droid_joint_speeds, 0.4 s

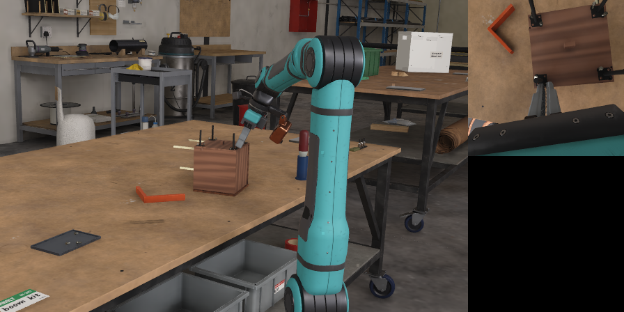R joints 46 -6 111 24 67 105, 509 -350 173, 39 14 -91, 34 -94 1, 5. Base. Camera -501 1337 555, 51 -83 -21, -85 -53 3

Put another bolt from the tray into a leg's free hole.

[0.00, 0.01, 0.00, 0.00, -0.01, 0.00, 1.00, 0.000, 0.000, 0.000]
